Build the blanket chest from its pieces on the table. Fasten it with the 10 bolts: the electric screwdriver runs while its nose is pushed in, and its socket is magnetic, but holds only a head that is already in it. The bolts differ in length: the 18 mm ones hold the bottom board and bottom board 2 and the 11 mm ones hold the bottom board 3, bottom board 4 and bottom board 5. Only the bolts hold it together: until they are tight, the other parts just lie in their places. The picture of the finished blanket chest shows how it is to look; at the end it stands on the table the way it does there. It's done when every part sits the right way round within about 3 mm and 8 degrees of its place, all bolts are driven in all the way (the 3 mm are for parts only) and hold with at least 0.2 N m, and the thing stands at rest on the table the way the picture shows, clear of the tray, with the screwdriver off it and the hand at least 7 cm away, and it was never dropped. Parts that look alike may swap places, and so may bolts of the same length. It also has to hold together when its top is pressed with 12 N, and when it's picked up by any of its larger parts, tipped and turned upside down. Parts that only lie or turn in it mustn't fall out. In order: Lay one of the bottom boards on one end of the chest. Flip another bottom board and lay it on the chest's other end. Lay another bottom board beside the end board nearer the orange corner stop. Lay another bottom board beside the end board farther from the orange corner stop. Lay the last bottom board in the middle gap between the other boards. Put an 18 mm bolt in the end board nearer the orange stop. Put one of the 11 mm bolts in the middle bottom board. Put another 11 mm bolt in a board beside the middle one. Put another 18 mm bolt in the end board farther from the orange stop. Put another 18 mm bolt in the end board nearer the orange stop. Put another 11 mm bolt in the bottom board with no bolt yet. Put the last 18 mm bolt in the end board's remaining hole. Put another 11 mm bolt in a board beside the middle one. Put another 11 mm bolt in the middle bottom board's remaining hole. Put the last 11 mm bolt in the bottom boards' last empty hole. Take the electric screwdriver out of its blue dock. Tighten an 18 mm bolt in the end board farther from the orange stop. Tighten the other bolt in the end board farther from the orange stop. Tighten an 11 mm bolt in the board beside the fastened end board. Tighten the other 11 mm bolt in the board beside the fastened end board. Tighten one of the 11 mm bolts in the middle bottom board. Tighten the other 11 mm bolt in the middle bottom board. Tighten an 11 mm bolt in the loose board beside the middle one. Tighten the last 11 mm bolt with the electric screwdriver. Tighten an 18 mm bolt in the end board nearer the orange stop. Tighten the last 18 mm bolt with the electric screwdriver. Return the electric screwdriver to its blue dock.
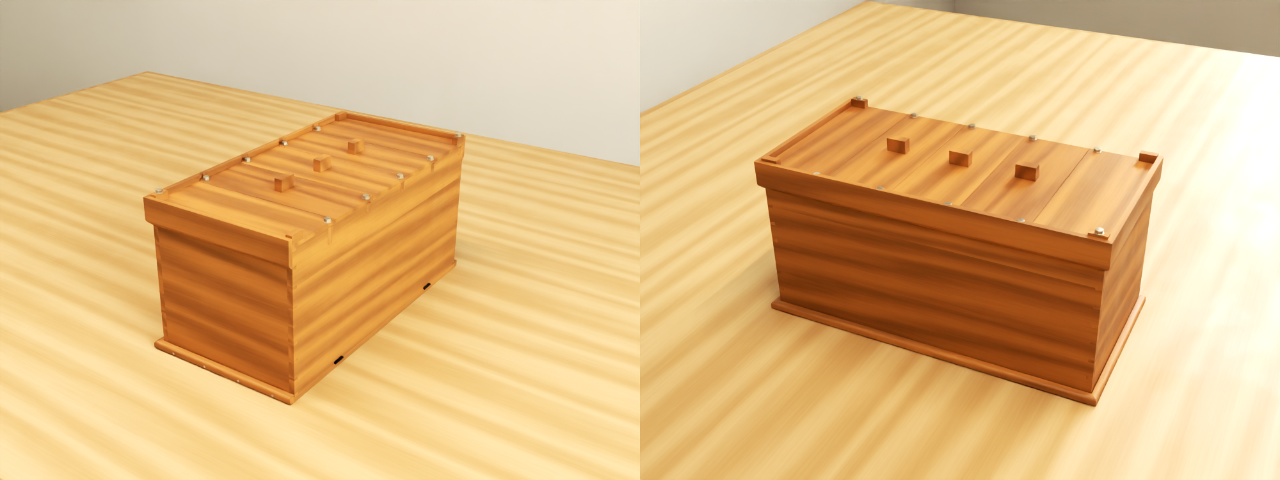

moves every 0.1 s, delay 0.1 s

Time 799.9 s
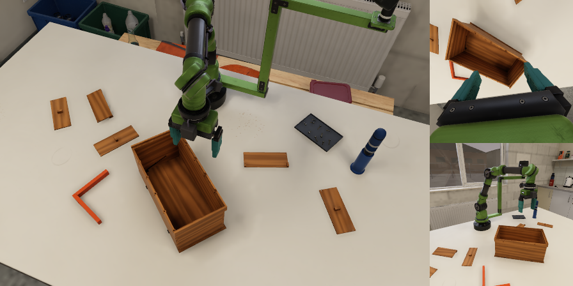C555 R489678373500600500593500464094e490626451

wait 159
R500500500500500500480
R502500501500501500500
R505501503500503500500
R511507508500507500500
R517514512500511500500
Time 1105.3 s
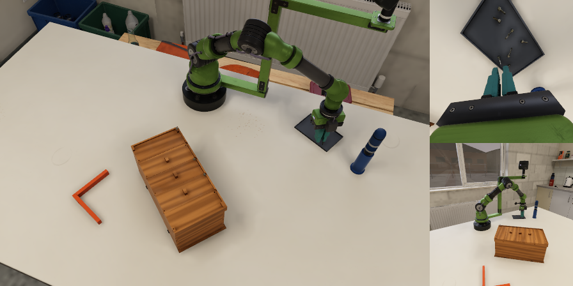C555 R592743428501600493599500517010e526644439

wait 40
R499501502
R499502505
R499503510
R497506515
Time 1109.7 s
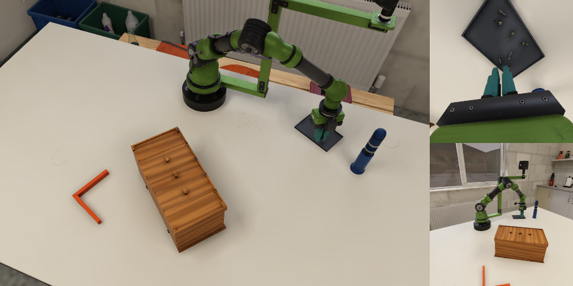C555 R592743429501600493599500517010e526644439

R497508516e501500501
R498509514e500504496
R498509510
R499508505
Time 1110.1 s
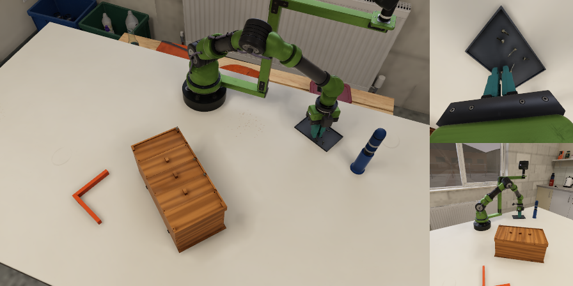C555 R591747436501600493599500517010e526644439

R500506502
R500504500
R500503500
hold
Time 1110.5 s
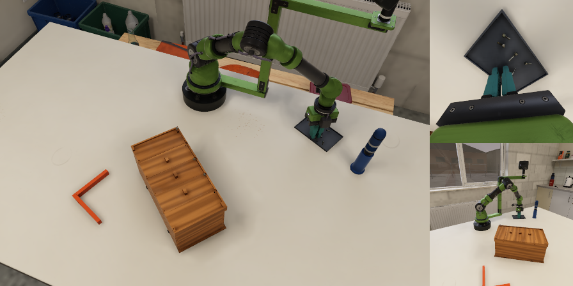C555 R591749436501600493599500517010e527645439

R500502500500500500490
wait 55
R500501500
R500499500
R500496500
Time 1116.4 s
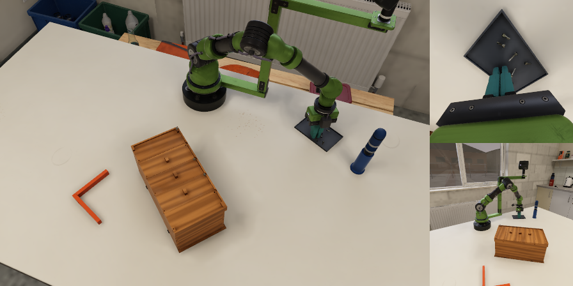C555 R591749436501600493599500517006e527645439

R499492500500499500500
R497488498500498501500
R492486493501497504500e492496498
R484485486501494507500
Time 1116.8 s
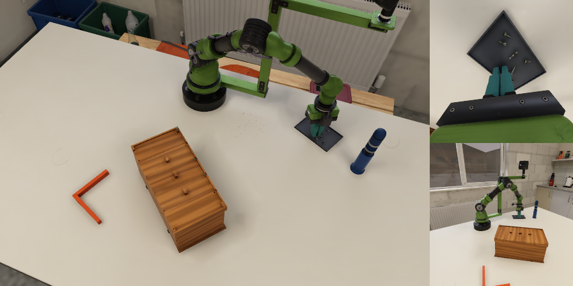C555 R590746436501600493598500519006e526644439

R476485478502490511500
R470484472503488514500
R465484468504486516500
R462483467505485518500
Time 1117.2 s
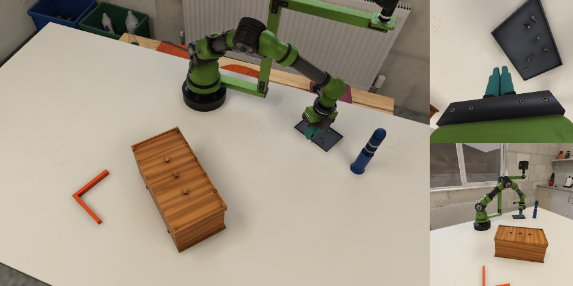C555 R580739427487599495594514532006e522642438

R460483466506485518500
R460484466507485518500
R460484465508486518500
R461483466508486517500e500506494
